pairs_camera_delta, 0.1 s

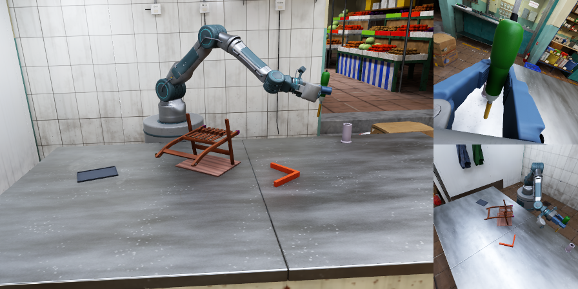R 484 -233 1514, 98 12 17, 13 29 -95, 25. Base. Camera 534, -3 -95 -32

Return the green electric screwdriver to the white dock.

position x=+50 y=-2 z=+17 rotation rx=+1.2 ry=-0.9 rz=-4.0 grip=-25
